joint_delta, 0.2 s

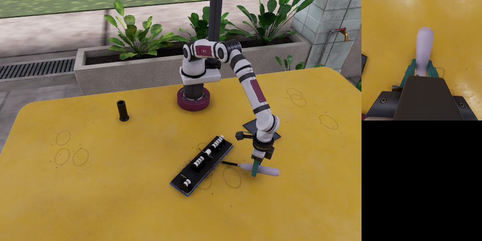R joints -14 59 64 -17 65 -53, 509 131 45, 1 2 -100, 75 -66 -1, 29. Camera 1053 -237 860, -73 11 -68, 18 98 -2

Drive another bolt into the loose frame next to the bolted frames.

R502495510504492499471
